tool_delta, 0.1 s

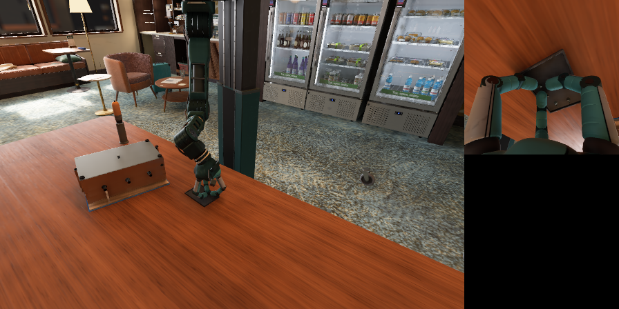R -85 610 750, 0 100 0, -98 0 22, 16, tips 0 -17 137, 14 8 136, -14 8 136. Base. Camera 616, 0 50 87, 100 -1 0

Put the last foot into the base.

R500500494500500500501t500500500i501501500m500500500 B500500500
